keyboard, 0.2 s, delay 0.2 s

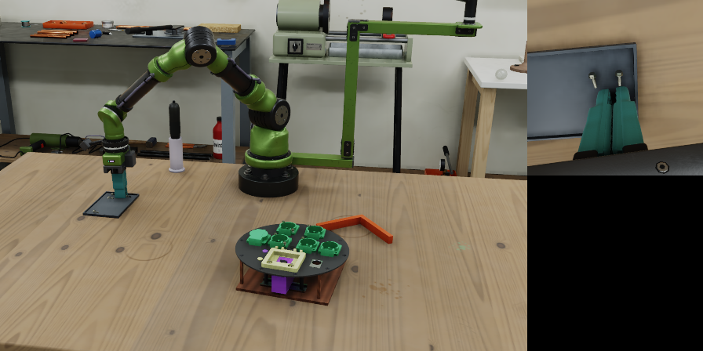R -380 690 1652, 3 100 0, 9 0 100, 6. Camera 1466, 0 36 93, 100 -1 0

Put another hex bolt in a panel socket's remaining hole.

> d15 r19 s22 q3 l1 z9
